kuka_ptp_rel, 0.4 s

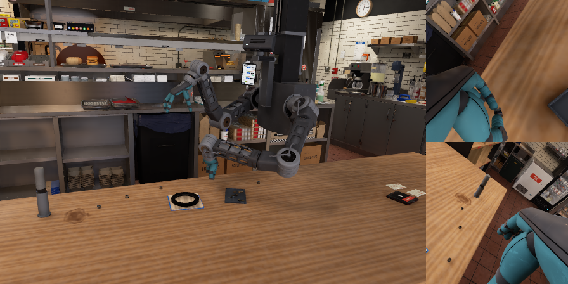R joints 63 -22 -16 84 -13 -115 19, 597 14 373, 0 0 -100, 100 -1 0, 96, tips 15 -12 123, 21 106 124, 4 106 125, -13 107 122. L joints 43 36 -52 97 84 -89 -76, 456 119 37, 8 6 -99, 53 84 10, 3, tips 18 -34 106, 18 -60 107, 6 -45 63, -10 -43 56. Torso joints 280. Base. Camera 1023 1426 623, -38 -88 -27, -92 39 3

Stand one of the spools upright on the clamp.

L: PTP_REL {A1 -3.24, A2 4.77, A3 5.66, A4 0.63, A5 -3.16, A6 11.76, A7 -6.68}
L: GRIP(0.0)
